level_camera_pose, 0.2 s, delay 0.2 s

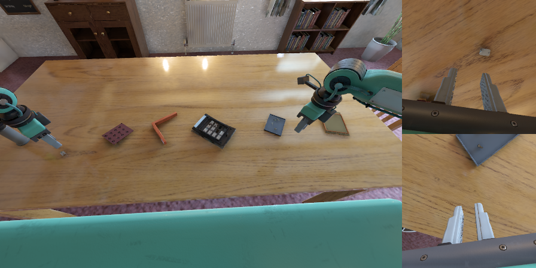R 366 442 349, 0 100 0, 82 0 57, 18. L -541 475 307, 0 100 0, -81 1 58, 36. Base. Head -3 54. Camera 576, 0 81 58, 100 0 0
R591610337500600500582500557018 L365619327500600500419501558036 B500500500 E500500

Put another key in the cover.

R591611337500600500582500557018 L354623324500600500408501539036
